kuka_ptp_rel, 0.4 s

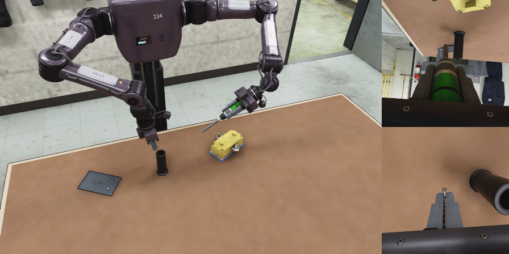R joints 86 34 -109 102 -62 -5 -115, 435 -82 844, 0 15 -99, 100 3 0, 2. L joints 95 75 -120 99 -34 49 37, 447 231 950, 0 -85 -52, 100 0 0, 29. Torso joints 749. Base. Camera 1359 -214 1736, -72 23 -65, 31 95 -1

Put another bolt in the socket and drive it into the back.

R: PTP_REL {A1 -2.37, A2 -12.27, A3 3.88, A4 -7.71, A5 0.81, A6 0.93, A7 6.08}
R: GRIP(0.3)
L: PTP_REL {A1 -5.12, A2 -2.13, A3 -0.50, A4 -0.99, A5 9.89, A6 1.89, A7 3.31}
L: GRIP(0.0)
SET_torso({t1 2.8})
